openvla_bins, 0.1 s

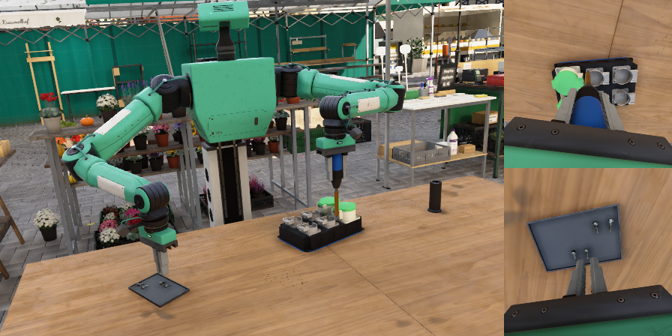R -244 275 1153, 7 96 27, -72 -13 68, 9. L 261 22 1309, 7 96 26, -94 15 -29, 36. Base. Camera 600, -7 -96 -27

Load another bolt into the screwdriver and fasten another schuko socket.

129 131 129 128 129 128 22 128 129 128 128 128 128 0 128 128 128
